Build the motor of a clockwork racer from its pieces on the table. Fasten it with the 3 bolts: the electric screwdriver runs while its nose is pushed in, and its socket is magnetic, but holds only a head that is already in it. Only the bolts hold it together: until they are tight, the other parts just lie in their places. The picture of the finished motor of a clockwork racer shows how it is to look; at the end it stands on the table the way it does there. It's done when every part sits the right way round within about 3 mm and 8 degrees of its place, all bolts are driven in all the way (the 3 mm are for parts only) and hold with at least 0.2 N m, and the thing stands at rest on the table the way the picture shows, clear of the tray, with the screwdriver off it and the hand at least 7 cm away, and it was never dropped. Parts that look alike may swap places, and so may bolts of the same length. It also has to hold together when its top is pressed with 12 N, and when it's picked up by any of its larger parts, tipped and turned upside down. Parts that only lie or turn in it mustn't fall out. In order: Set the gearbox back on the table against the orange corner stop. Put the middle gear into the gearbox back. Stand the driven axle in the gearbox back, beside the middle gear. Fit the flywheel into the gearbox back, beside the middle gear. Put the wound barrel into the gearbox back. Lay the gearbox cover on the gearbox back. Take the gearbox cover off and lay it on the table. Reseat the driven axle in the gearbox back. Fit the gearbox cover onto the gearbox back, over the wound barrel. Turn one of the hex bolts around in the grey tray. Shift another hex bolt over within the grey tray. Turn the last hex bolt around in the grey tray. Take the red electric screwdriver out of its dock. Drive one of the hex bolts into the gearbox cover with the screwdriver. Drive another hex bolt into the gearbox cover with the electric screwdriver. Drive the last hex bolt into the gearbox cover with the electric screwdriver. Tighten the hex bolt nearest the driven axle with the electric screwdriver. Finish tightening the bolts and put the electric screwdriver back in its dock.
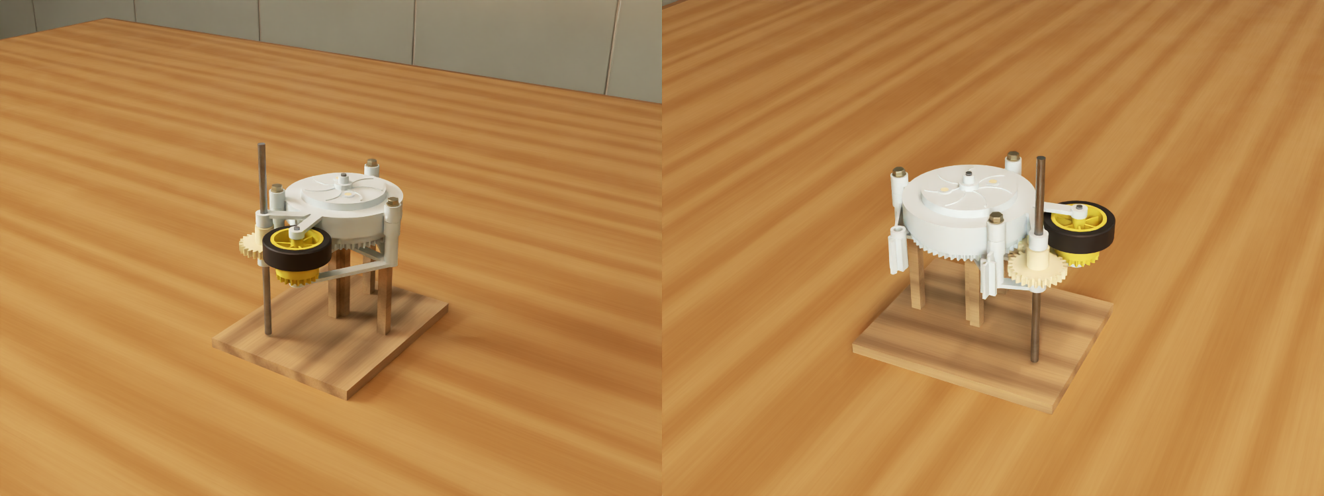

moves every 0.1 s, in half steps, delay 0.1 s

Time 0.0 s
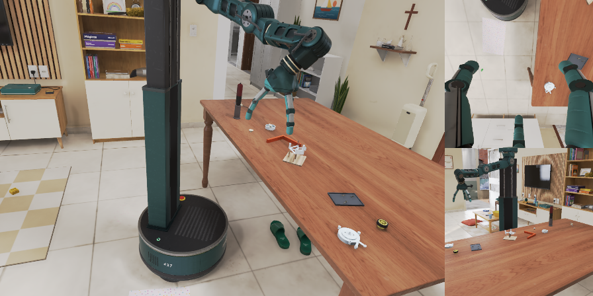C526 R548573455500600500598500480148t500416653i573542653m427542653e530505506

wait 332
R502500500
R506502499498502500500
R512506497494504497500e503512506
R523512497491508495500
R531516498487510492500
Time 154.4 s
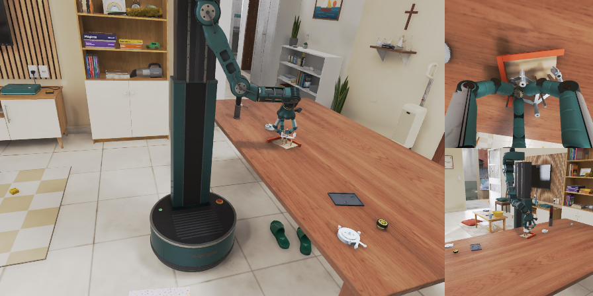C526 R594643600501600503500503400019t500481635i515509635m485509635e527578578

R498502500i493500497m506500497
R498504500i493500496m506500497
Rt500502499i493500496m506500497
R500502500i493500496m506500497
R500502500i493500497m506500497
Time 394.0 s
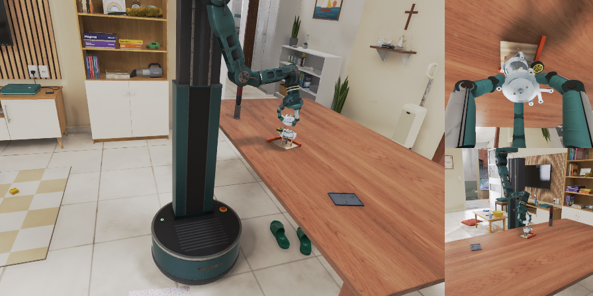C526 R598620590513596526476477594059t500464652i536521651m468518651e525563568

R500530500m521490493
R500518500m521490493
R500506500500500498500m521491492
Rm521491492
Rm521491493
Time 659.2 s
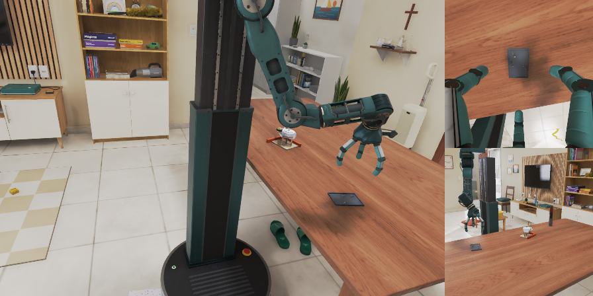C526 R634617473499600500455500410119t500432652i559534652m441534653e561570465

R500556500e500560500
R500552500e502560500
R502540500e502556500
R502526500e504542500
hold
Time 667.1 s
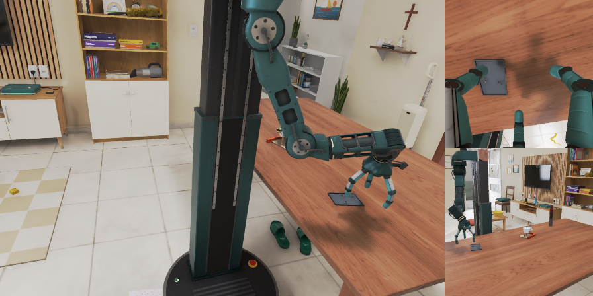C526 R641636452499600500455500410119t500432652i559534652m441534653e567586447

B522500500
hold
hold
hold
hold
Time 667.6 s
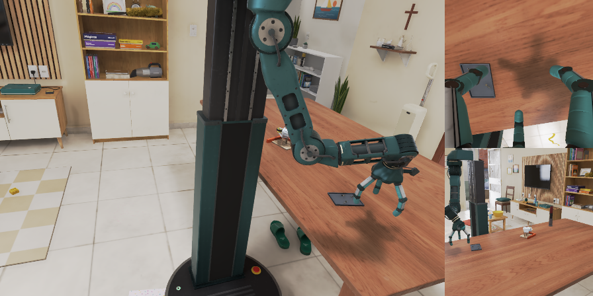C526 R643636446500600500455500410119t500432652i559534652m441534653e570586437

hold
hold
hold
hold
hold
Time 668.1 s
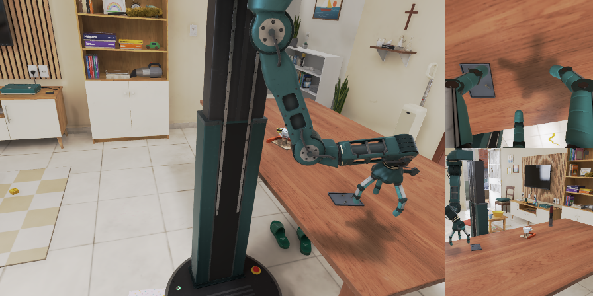C526 R643636445500600500455500410119t500432652i559534652m441534653e570586437

hold
hold
hold
R500502506500498500500t500507500i496498500m503498500
R499506520500492500500t500512500i491495500m508495500
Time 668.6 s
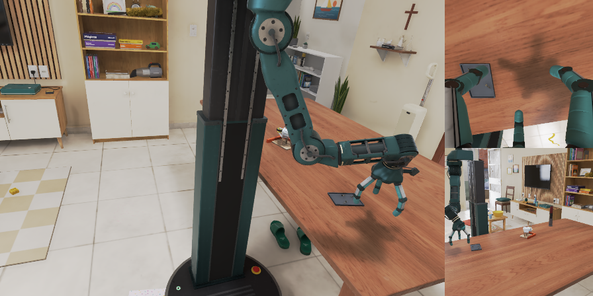C526 R643636445499600500455500410119t500432652i559534652m441534653e570586437

R498510534500484500500t500513500i489494500m510494500
R495514548500476500500t500508500i489494500m510494500
R495516558500472500500i489494500m510494500
R494518562500472500500t500502500i489494500m510494500
R494518564500472500500t500504500i489494495m510494497
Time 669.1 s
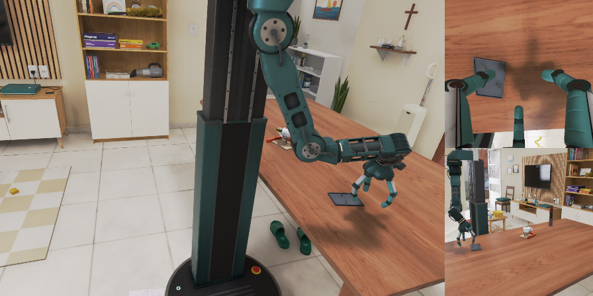C526 R642639457499600500474500403089t500446652i544526652m454526653e571586441

R494518562502470500500t500506500i490494491m510494493
R497518558502472500500t500510498i490494486m510494488
R497518554500474500500t500512493i490494488m511494486
R497516546500478500500t500512490i490494493m510494491
R498518532502484498500t500511487i490495497m510494495
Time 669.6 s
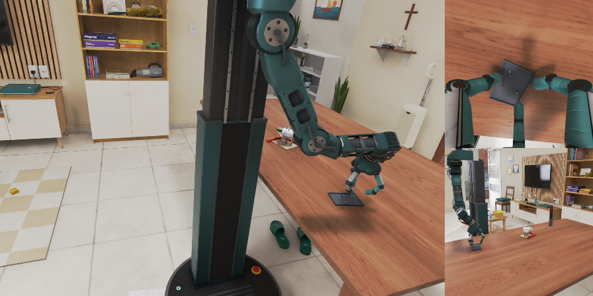C526 R641645473499600499500499400054t500459648i528516638m471517639e575583447

R499516520502492498500t500512490i491495499m509495498
R500508508i490494499m511494499
R500502502500498500500t500506498i496497500m505497500
Rt500504500i496498500m504498500
Rt500504500i498499500m503498500
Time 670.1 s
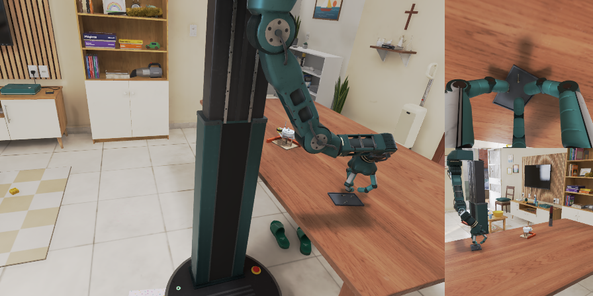C526 R641647477500600500506500400026t500473636i516509636m484509636e577582449

Rt500505500
Rt500507500
hold
Rt500505500
Rt500501499i498499499m502499499
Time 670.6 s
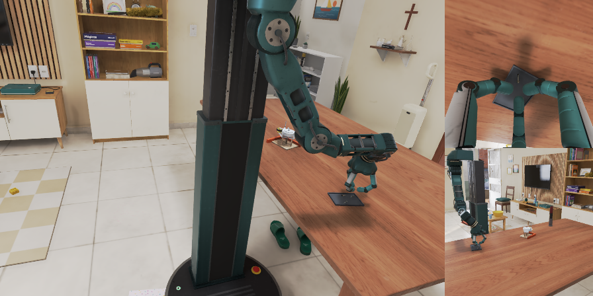C526 R641647477500600500506500400017t500481637i514508636m486508636e577582449

Rt500503498i494497497m506497497
Rt500506495i490494493m510494493
Rt500507496i490494493m509495493
Rt500500502i504503503m495503503
Rt500497504
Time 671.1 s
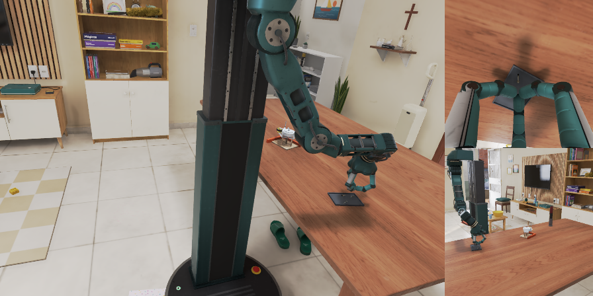C526 R641647477500600500506500400003t500488632i508505633m492504633e577582449

hold
hold
hold
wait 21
R500502500
R498516498500502500500
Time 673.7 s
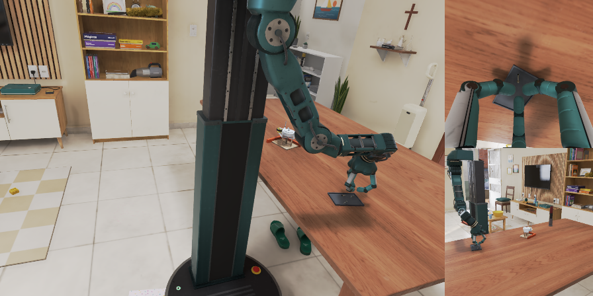C526 R641647477500600500506500400015t500484636i513508636m486508637e577582449

R498528498500504500500
R498522500
hold
hold
hold
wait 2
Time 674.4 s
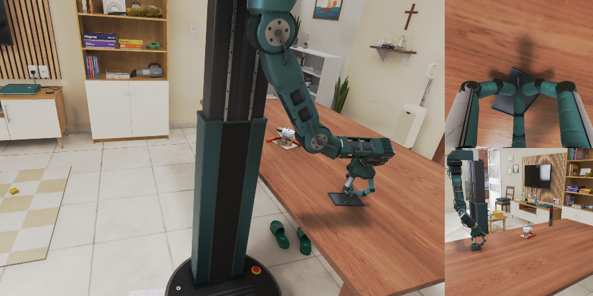C526 R640652477500600500504500400015t500484636i513508636m486508637e577582449

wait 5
R500502500
R500516500
R500530500
R498532500
R498526500
R500516500
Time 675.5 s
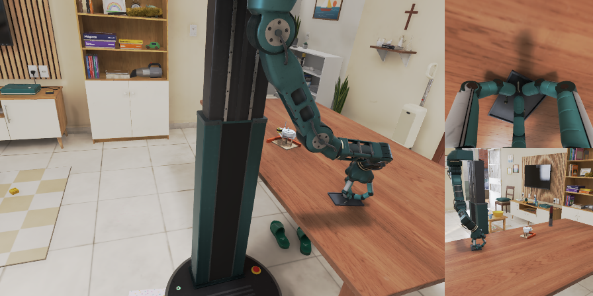C526 R640657477500600500504500400014t500485636i513508636m486508637e578581449

Rt500501502i499499501m502499500
Rt500500501i499500500m502499499
Rt500502500i497498499m504498498
Rt500503499i495497497m506496496
hold
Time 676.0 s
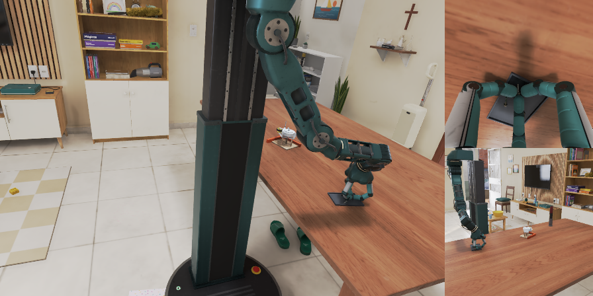C526 R641657477501600501504500400009t500488634i511506634m488507635e579581449

Rt500502500
Ri497498499m503498499
Rt500502500
hold
R494506498
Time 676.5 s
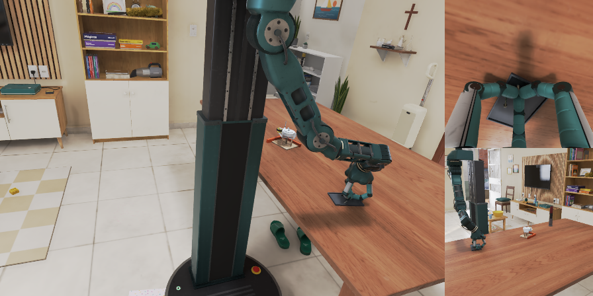C526 R641657477501600500504500400002t500490633i508505633m492504633e579581449

R496502498
R496496498i496498498
R496490498
R498484500t500503499i495497497m503498499
R500482500
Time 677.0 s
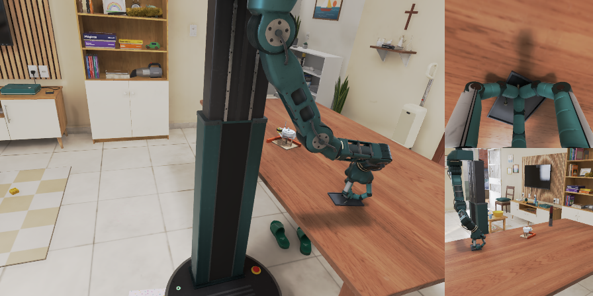C526 R640656477500600500504500400002t500490634i508505634m492504634e578582449

R500480500
R500482500
R500488500
R500496500
Rt500503498
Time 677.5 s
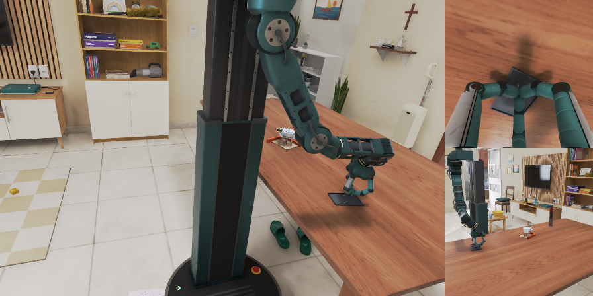C526 R640652477500600500504500400001t500490635i508505635m493504634e577582449

Ri495497496
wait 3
R500500500498492494500
R498500500497484484500
R496500500493472476500
R496500500492462471500m503499499
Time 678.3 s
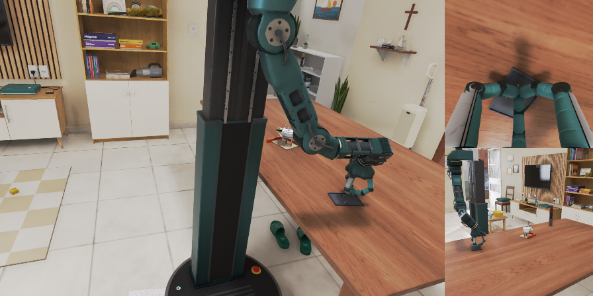C526 R641652477506600499510499401001t500490635i508505635m493504634e575584449

R498500498490456469500
R498502496488450471500
R500502498490446473500i495496495
R500500498491444477500i495496495
R500500496491444481500i495496495
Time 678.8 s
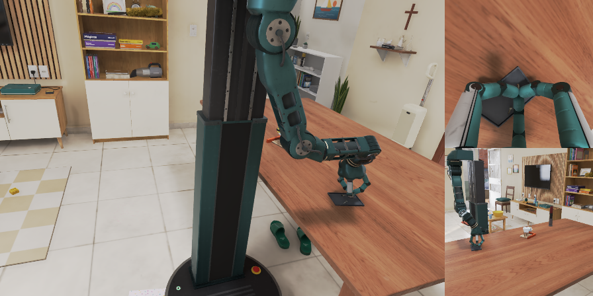C526 R641652476533594499549482415001t500490635i508505635m493504634e566588449

R500502496491442483500i495496495
R502500496493440488500i495496495
R502500496493440490500i495496495
R502500496495440490500i495496495m502499499
R502502494496440492500i495496495
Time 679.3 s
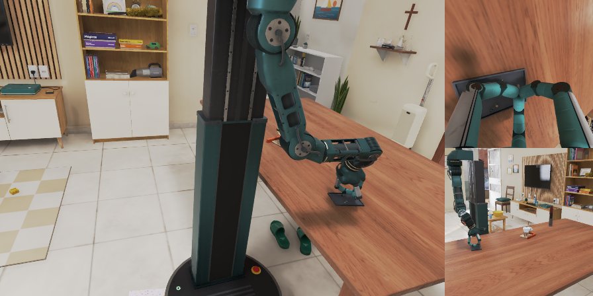C526 R641652476543589515583467454001t500491635i508505635m493504634e566588448

R502500494498440494500i495496495
R502500496500440494500i495496495
R504500496502440494500i495496495
R504500496504440492500i495496495
R504500496505440490500i495496495m502499500
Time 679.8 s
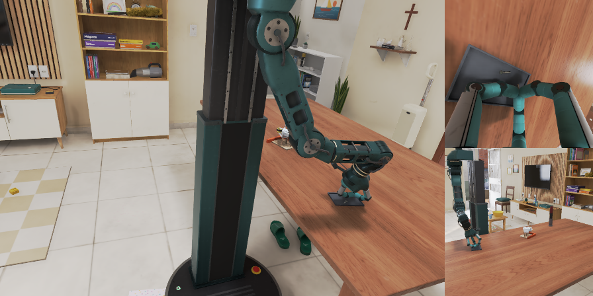C526 R642652475535586538592461506001t500491635i508505635m493504634e573585447

R504500496505440488500i495496495
R502500496507440484500i495496495
R502500496507440482500i495496494
R504500496505442478500i495496495
R504500498505444476500t500503498i495496495m503499498
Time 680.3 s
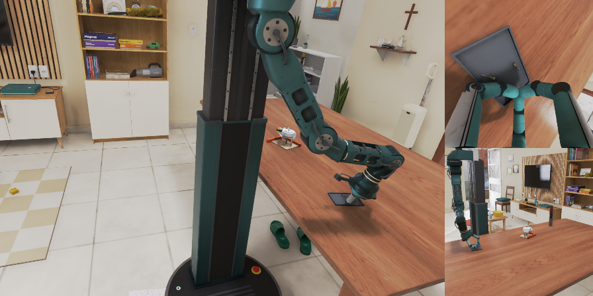C526 R642652474517580558569448550001t500491635i508504634m492505636e581580445

R502500498506446474500i495496495m503499498
R502500498504446472500i495496495m503499498
R502502498502446472500i495496495
R502502498500448470500i495496495
R504504498498448468500i495496495m504499497
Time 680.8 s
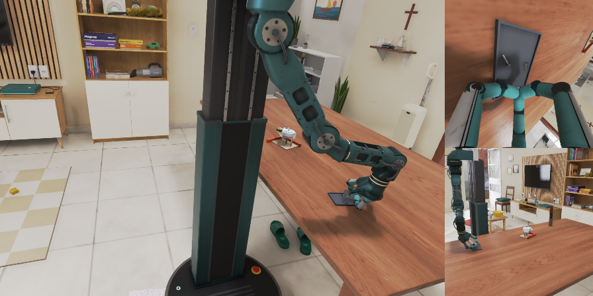C526 R642651474503574567521434572001t500492634i508505634m492505636e581580445

R504504498496448468500i495496495m504499497
R502504500494448468500
R500502500492448467500t500502499
R500502502490450467500
R502500502486450469500i495496495m504499497
